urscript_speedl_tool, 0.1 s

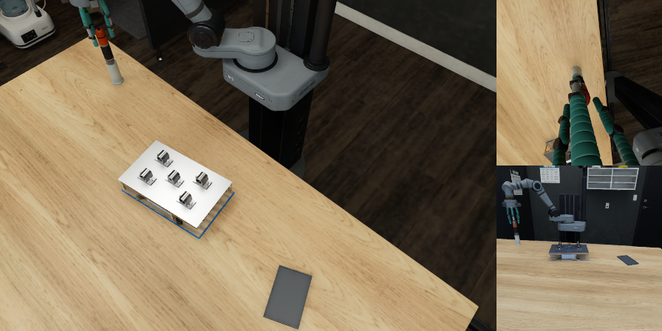R -509 864 1131, 1 100 -1, 21 0 98, 62. Base. Camera 1080, 0 83 56, 100 0 0

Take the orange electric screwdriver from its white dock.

speedl(in_tool([-0.005, 0.000, 0.062, 0.00, 0.00, 0.00]), a=5)
rq_move(132)
set_base([0.000, 0.000, 0.00])
